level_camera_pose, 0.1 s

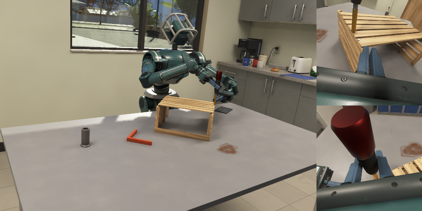R 380 323 1611, 75 50 -43, -48 -2 -88, 29. L 395 427 1704, -68 20 -70, -72 1 70, 4. Base. Camera 589, 2 28 96, 100 -8 0
R595581653575550457452498412029 L599607676432520430428501570004 B500500500

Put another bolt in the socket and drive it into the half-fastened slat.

R595581653575551458452498412000 L599608676432521430428501570007
